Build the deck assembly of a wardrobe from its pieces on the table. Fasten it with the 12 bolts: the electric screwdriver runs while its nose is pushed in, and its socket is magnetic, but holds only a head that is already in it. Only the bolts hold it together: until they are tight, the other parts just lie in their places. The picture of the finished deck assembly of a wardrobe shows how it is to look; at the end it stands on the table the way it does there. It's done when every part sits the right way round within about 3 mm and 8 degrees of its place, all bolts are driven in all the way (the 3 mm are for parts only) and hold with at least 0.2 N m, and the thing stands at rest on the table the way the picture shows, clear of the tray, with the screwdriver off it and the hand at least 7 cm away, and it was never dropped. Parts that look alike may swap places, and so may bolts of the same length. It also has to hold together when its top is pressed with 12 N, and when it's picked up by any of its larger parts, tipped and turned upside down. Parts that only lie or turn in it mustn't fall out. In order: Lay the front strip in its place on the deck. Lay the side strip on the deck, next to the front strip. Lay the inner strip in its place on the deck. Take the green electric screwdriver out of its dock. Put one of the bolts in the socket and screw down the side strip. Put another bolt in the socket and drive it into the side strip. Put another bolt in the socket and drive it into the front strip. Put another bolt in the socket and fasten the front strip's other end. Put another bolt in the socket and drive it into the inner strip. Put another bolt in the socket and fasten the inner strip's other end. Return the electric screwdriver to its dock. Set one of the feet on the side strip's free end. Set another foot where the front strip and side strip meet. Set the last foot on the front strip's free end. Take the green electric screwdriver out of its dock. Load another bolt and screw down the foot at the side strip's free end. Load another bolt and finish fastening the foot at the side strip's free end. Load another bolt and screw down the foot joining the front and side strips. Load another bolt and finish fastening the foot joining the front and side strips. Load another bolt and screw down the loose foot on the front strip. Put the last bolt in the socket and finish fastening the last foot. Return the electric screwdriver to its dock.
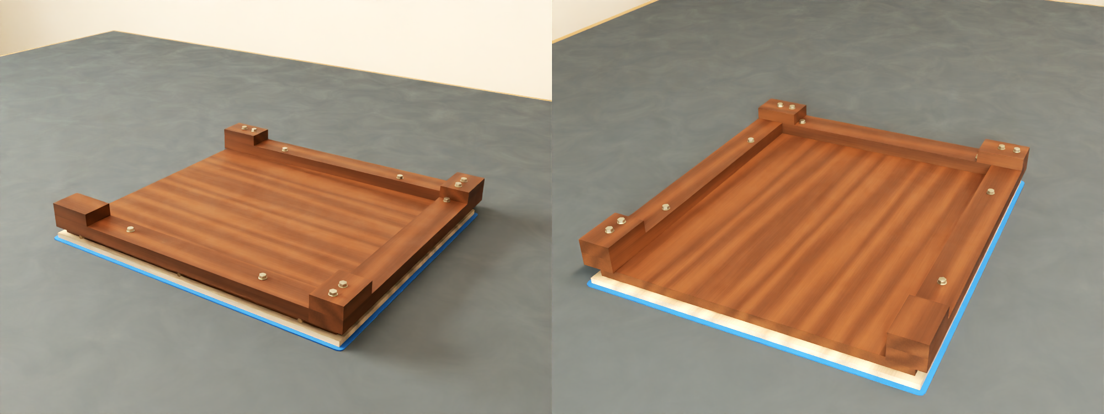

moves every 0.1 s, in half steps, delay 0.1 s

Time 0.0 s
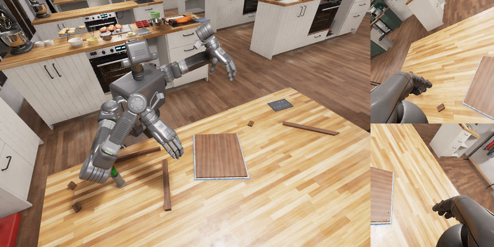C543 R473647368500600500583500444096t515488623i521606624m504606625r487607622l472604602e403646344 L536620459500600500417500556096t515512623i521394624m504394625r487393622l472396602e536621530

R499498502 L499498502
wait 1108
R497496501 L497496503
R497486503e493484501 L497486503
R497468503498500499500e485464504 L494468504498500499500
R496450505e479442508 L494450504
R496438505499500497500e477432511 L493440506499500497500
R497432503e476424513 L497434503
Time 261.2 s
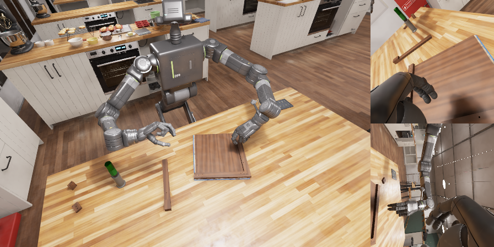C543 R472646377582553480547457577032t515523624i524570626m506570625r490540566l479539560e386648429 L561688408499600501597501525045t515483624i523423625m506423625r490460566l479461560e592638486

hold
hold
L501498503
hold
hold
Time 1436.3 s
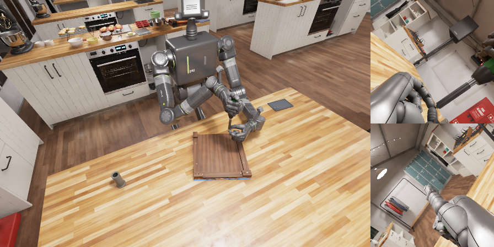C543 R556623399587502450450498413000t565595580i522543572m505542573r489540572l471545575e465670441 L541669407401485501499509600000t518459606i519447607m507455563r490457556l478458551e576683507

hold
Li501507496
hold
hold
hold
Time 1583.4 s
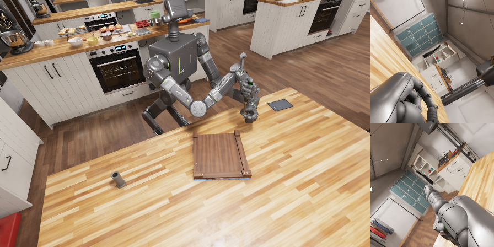C543 R579623426570501429429497430000t566595580i522542571m505542572r489539571l471545575e505662446 L566671436413482454453501588000t518459605i519447607m507455563r490457556l478458551e547683540

hold
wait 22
Li501504498
hold
hold
hold
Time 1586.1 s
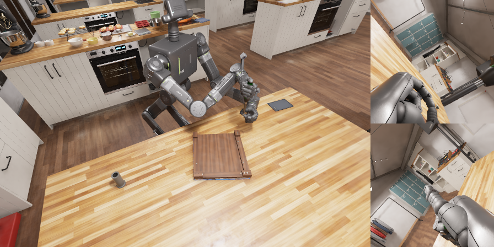C543 R579623425570501429429497430000t566595580i522542571m505542572r489539571l471545575e505663446 L566671436413482454453501588000t518459605i519447607m507455563r490457556l478458551e547683540

hold
hold
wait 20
R497500503
R497506503
R498508504
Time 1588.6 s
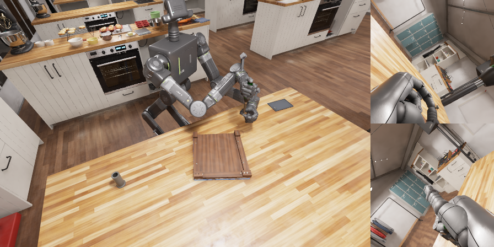C543 R579623425570501429429497430000t566595580i522542571m505542572r489539571l471545575e504663446 L566671436413482454453501588000t518459605i519447607m507455563r490457556l478458551e547683540

R499506502
R499502502
R497502501
R497502501
R497502501
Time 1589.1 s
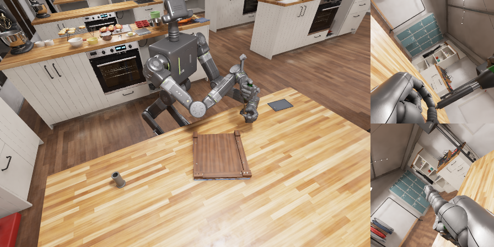C543 R579625426570501429429497430000t566595580i522542571m505542572r489539571l471545575e504664446 L566671436413482454453501588000t518459605i519447607m507455563r490457556l478458551e547683540

R497504501 Lt501494496
R497504501
hold
hold
hold
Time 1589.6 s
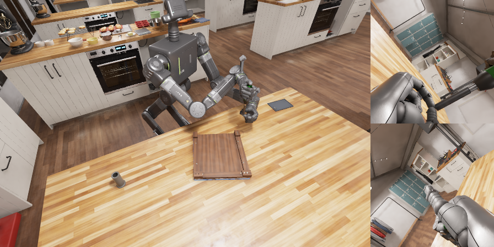C543 R579626426570502429429497429000t566595580i522542571m505542572r489539571l471545575e503664446 L566671436413482454453501588000t518459605i519446608m507455563r490457556l478458551e547683540

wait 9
Lt502494496
hold
hold
hold
hold
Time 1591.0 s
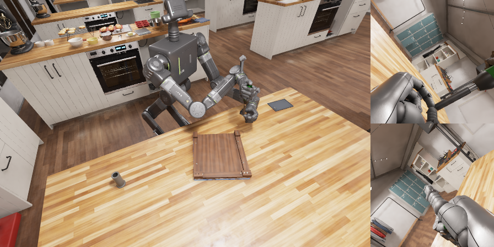C543 R579626426570502429429497430000t566595580i522542571m505542572r489539571l471545575e503664446 L566671436413482454453501588000t518459605i519446608m507455563r490457556l478458551e547683540

hold
hold
hold
hold
hold
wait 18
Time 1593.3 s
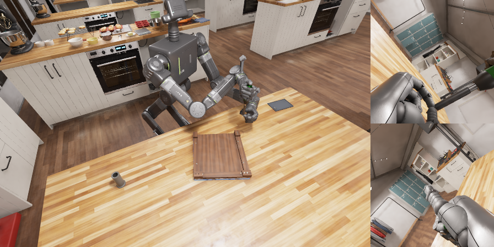C543 R579626426570502429429497430000t566595580i522542571m505542572r489539571l471545575e503664446 L566671436413482454453501588000t518459605i519446608m507455563r490457556l478458551e547683540

hold
hold
hold
hold
hold
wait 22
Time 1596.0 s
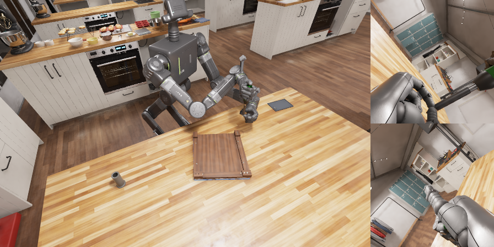C543 R579626426570502429429497430000t566595580i522542571m505542572r489539571l471545575e503664446 L566671436413482454453501588000t518459605i519446608m507455563r490457556l478458551e547683540

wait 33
Lt501497498i500502499
Lt500499500i500501500
Lt500501500i500499500
Lt500502500i500498500
Lt500503500i500497500
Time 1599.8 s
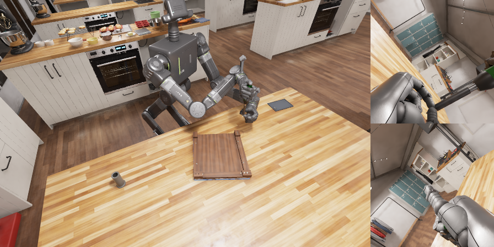C543 R579626426570502429429497430000t566595580i522542571m505542572r489539571l471545575e503664446 L566671436413482454453501588000t518460606i519446608m507455563r490457556l478458551e547683540

Rr500500497 Lt501504500i500496500
Lt500507500i499494500m500501504r500500503l500501503
Lt500506501m500501506r500501504
Lt500506501m499500507r500502507l501502506
Lt500502501m499500506l500501504
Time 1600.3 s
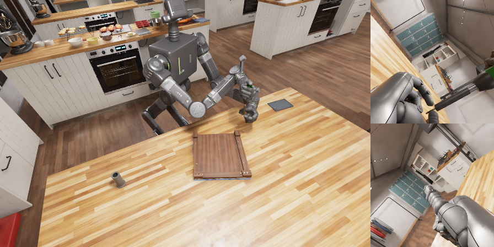C543 R579626426570502429429497430000t566595580i522542571m505542572r489539571l471545575e503664446 L566671436413482454453501588004t518467606i518440608m507456566r490458558l478459553e547683540

Lt499500500m500500505r500500504l500500502
L501500503t500499500m500500502r500500502l500500502
R497494501 L508500506m500500502r500500502
R499492502 L522502510m500500502
R497482497502500501500 L542502513501500498500r500500502l500500502
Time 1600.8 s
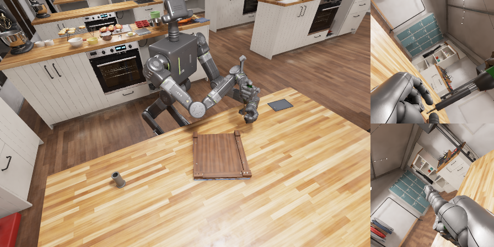C543 R579626426570501429429497430000t566595580i522542571m505542572r489539571l471545575e503664446 L566672436413482454453501588006t518468606i518439608m506456572r490459564l478460558e548682540

R495472487505498504500 L562502513503498497500
R488458464508494510500e498494490 L584498510509494495500
R482448439511490518500 L597498505511492494500
R474444418516490523500 L593496499514492493500
R470442407517488525500 L572498491515494491500r500501500
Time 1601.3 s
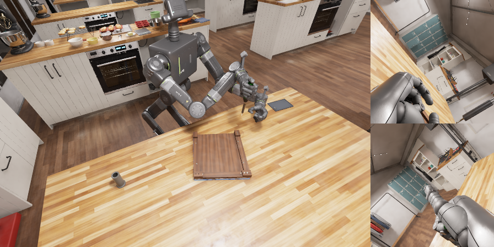C543 R578620420572509432432497427000t566595580i522542571m505542572r489539571l471545575e503663444 L582672438414486451451498587005t518468606i518439608m506456574r490459566l478460559e557675538

R461452407513490524500e482472443 L528500482518496489500
R448464417505494518500 L476502476520500485500
R430482428497500512500 L433506469521504483500
R413498440487504505500 L407506464522506481500
R404512449480506500500e421562486 L396510463524506482500e483522514
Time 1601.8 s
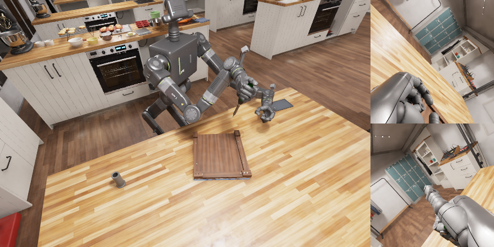C543 R567611399574526437437491423000t566595580i522542571m505542572r489539571l471545575e497659431 L586674434414502449449490585005t518468606i518439608m506456574r490460566l478460559e562670536

R398518449478508496500e412574499 L390512462524506480500
R402526450480506495500 L389512464524506482500
R409536449485504493500 L390510462522506481500
R420550450493498492500 L391508463522506481500
R426564446500494491500 L391508463522506481500
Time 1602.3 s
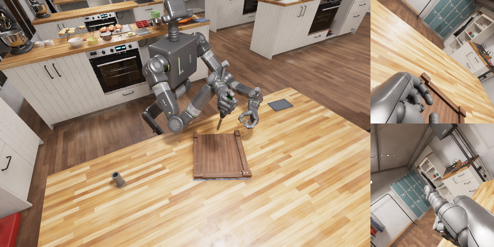C543 R545616386572514432434481427000t565595580i522542571m505542572r489539571l471545575e475673428 L561678425414524456451481585005t518468606i518439608m506456574r490460566l478460559e558674538

R432572447503490488500 L401502466521506483500
R434576448506490487500r500500497e368522505 L417490471516502483500
R435578450506488487500 L445468475508498484500e515472476
R435578450506488487500 L477444478497492488500
R437578451508488488500 L503436484489490491500
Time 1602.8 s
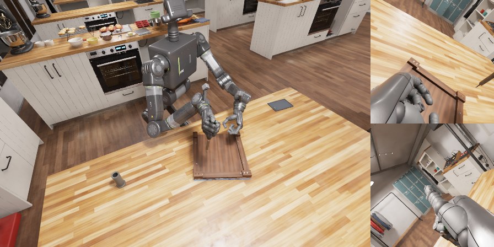C543 R528634373578507437438489422000t565595580i522542571m505542572r489539571l471545574e444680428 L539678417417542463450476583005t518468606i518439608m506456574r490460566l478460559e557671531

R439576455507490490500 L513444491489490495500e512486497
R448570461504492491500 L511462496491494496500
R462564472503494495500 L506480501
R479550484
R492532494502500501500
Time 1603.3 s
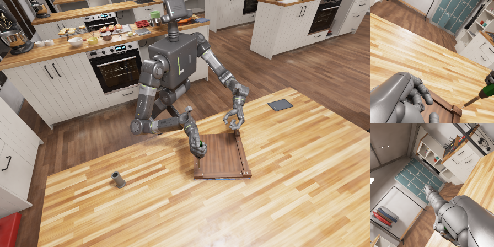C543 R515652363583502444444497417000t565595580i522542571m505542572r489539571l471545574e422680435 L540667413422544455444484581005t518468606i518439608m506456574r490460566l478460559e560668530

R499518502r500500497
hold
hold
R499496502
hold
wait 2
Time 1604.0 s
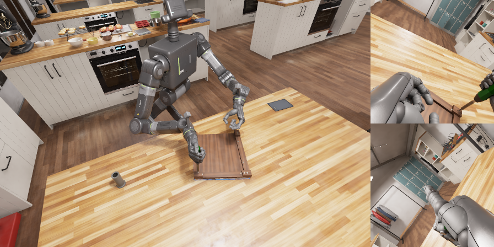C543 R514657361583502444444498417000t565595580i522542571m505542572r489539571l471545574e420681437 L541667413422544455444484581005t518468606i518439608m506456574r490460566l478460559e560668530

hold
hold
hold
hold
hold
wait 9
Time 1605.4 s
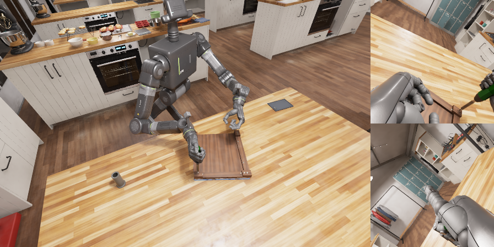C543 R514657361583502444444498417000t565595580i522542571m505542572r489539571l471545574e420681437 L541667413422544455444484581005t518468606i518439608m506456574r490460566l478460559e560668530

hold
hold
hold
hold
hold
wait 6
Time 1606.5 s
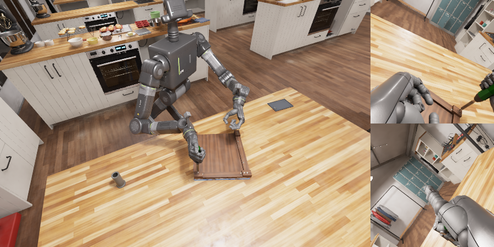C543 R514657361583502444444498417000t565595580i522542571m505542572r489539571l471545574e420681437 L541667413422544455444484581005t518468606i518439608m506456574r490460566l478460559e560668530

hold
hold
hold
hold
hold
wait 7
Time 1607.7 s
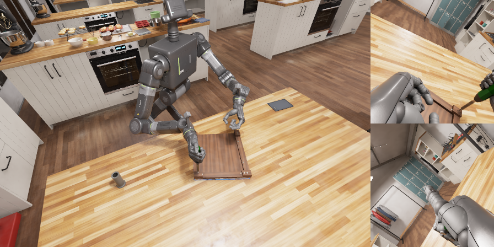C543 R514657361583502444444498417000t565595580i522542571m505542572r489539571l471545574e420681437 L541667413422544455444484581005t518468606i518439608m506456574r490460566l478460559e560668530

hold
hold
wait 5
R502496501
R505496498
hold
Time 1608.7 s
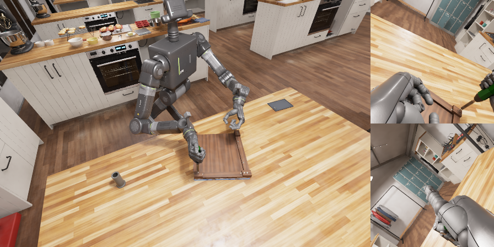C543 R514657361583502444444498417000t565595580i522542571m505542572r489539571l471545574e420681437 L541667413422544455444484581005t518468606i518439608m506456574r490460566l478460559e560668530

hold
R499498502
R499500502
R499502502
R501502503
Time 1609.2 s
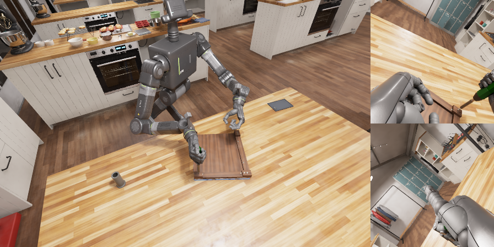C543 R515657361583502444445498417000t565595580i522542571m505542572r489539571l471545574e421681437 L541667413422544455444484581005t518468606i518439608m506456574r490460566l478460559e560668530

R500504504
R498504504
R499504502
R499504502
R501504503
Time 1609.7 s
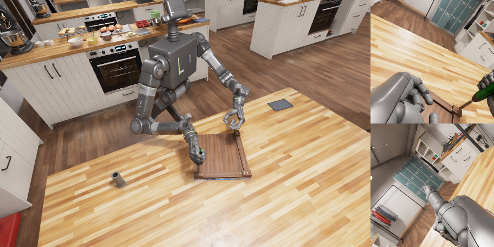C543 R515659361583502444444498417000t565595580i522542571m505542572r489539571l471545574e421681437 L541667413422544455444484581005t518468606i518439608m506456574r490460566l478460559e560668530

R500508504
R499508502
R499508502
R499506502
R500508504
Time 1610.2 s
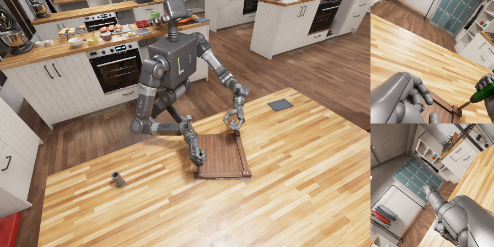C543 R515661361583502445445498417000t565595580i522542571m505542572r489539571l471545574e421682439 L541667413422544455444484581005t518468606i518439608m506456574r490460566l478460559e560668530

R499496502
hold
hold
R501496503
hold
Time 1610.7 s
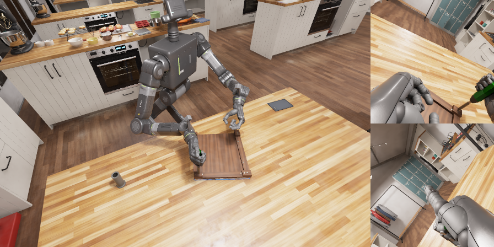C543 R515662360583502444444498417000t565595580i522542571m505542572r489539571l471545574e421682438 L541667413422544455444484581005t518468606i518439608m506456574r490460566l478460559e560668530

hold
hold
hold
hold
hold
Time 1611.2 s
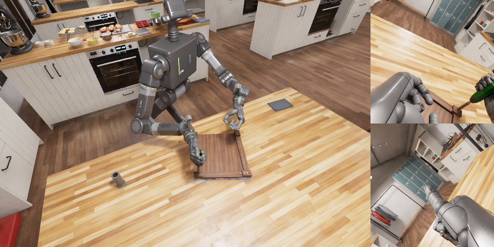C543 R515662361583502444444498417000t565595580i522542571m505542572r489539571l471545574e421682439 L541667413422544455444484581005t518468606i518439608m506456574r490460566l478460559e560668530

hold
hold
hold
hold
hold
